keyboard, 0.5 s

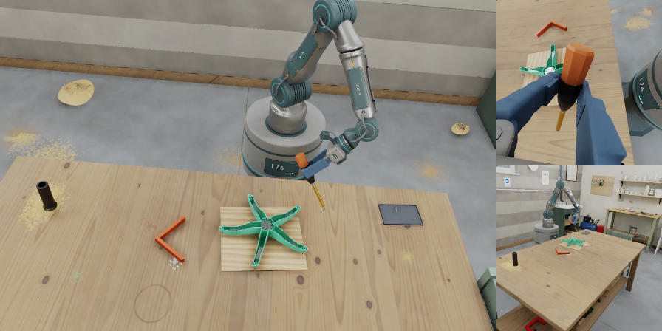R 262 1089 1102, -70 71 -8, 24 34 91, 31. Base. Camera 1283, 4 70 71, 100 -6 0

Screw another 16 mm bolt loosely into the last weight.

> a41 r23 s29 i7 q11 j15 x9
